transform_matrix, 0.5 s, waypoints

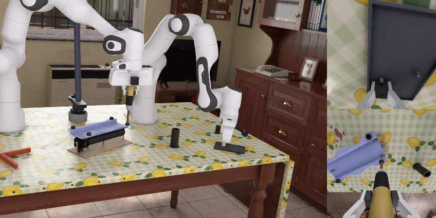R 406 124 256, -1 -1 -100, 0 100 -1, 31. L 519 599 15, -3 -4 -100, 85 -53 0, 2. Camera 2086 -572 699, -85 44 -27, 44 89 9
right matrix: -1.000 -0.002 -0.005 0.406 -0.002 1.000 -0.007 0.124 0.005 -0.007 -1.000 0.256; gripper: 0.031
left matrix: 0.532 0.847 -0.026 0.519 0.846 -0.532 -0.040 0.599 -0.048 -0.001 -0.999 0.015; gripper: 0.002

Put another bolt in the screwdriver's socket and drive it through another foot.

right matrix: -1.000 -0.002 0.000 0.405 -0.002 1.000 -0.006 0.124 0.000 -0.006 -1.000 0.250; gripper: 0.000
left matrix: 0.531 0.847 -0.026 0.518 0.846 -0.532 -0.041 0.599 -0.048 0.000 -0.999 0.014; gripper: 0.003
